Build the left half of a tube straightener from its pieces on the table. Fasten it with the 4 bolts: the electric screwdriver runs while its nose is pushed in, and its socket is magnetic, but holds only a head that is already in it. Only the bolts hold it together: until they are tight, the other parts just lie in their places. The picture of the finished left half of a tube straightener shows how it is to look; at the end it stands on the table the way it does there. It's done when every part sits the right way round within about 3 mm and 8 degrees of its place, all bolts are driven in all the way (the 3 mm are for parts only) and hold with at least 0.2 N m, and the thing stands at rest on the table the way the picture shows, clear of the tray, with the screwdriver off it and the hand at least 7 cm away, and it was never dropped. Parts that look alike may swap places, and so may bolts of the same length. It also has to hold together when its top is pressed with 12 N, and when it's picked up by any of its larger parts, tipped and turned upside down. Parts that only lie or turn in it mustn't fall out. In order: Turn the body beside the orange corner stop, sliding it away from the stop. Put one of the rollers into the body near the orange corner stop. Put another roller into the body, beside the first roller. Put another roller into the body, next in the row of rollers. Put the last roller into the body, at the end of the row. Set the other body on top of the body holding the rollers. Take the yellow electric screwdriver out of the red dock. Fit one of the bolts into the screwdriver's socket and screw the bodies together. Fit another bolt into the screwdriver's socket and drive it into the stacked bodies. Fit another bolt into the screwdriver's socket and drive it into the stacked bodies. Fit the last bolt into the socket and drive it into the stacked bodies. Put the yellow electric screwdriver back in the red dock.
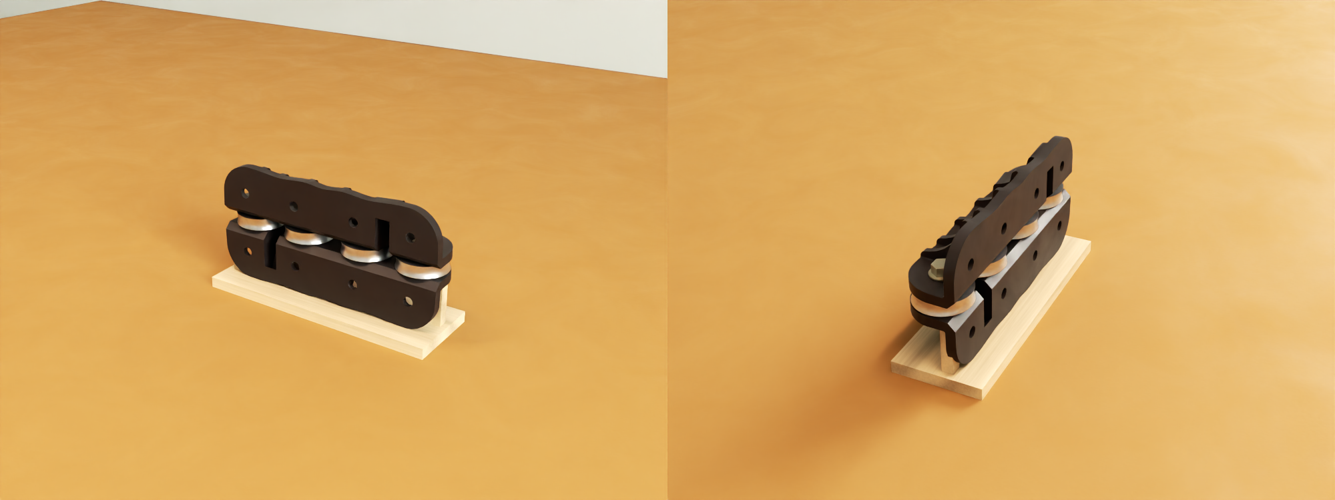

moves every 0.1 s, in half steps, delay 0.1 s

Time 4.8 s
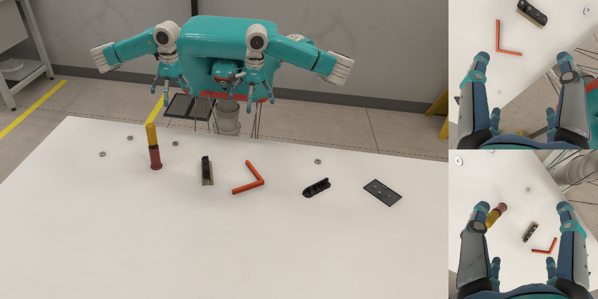C541 R456656501500600500598500482126t500427623i572500623m500572623r428500623e396634526 L526652488500600501402500518126t500573623i573500623m500427623r427500623e594624492

R500498503 L500498503
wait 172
B501500499
R497496503 L496496502 B507500491
R485496509500504500500 L484496497500504500500 B517500475
R470498514500510500500 L466498491500510500500 B524499462
R466500516500510500500 L459498493500510500500 B524498461
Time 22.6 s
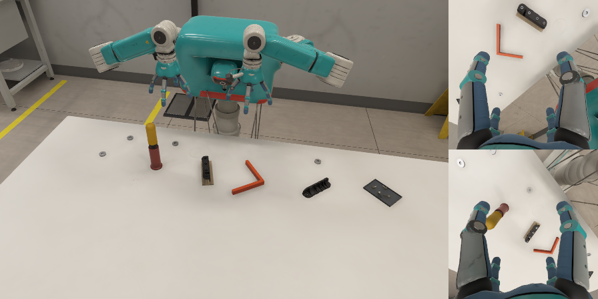C541 R452655500500600500598500478126t500427623i572500623m500572623r428500623e392634526 L522652484499600500402499521126t500573623i573500623m500427623r427500623e589624486

L480496502 B516498477
R513494497500496500500 L516494508500496500500
R533492485500490500500 L541494510499490502500
R525496485500490500500 L533498507499490502500
R508500491
